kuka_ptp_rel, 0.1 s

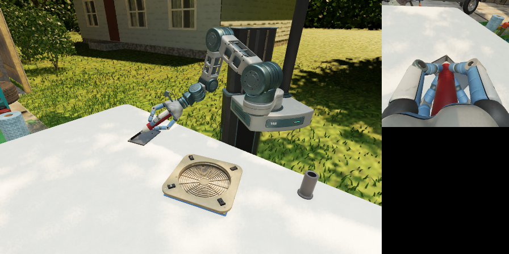R joints 42 113 56 115 -58 -8 51, -27 -522 76, 17 -85 -49, -84 13 -52, 27, tips 0 -21 157, 23 0 156, 0 25 156, -23 0 157. Torso joints 579. Base. Camera 879 -498 523, -87 15 -47, 17 98 0

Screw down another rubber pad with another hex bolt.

PTP_REL {A1 0.48, A2 -0.52, A3 -0.29, A4 0.29, A5 0.18, A6 0.14, A7 1.87}
GRIP(12.2)
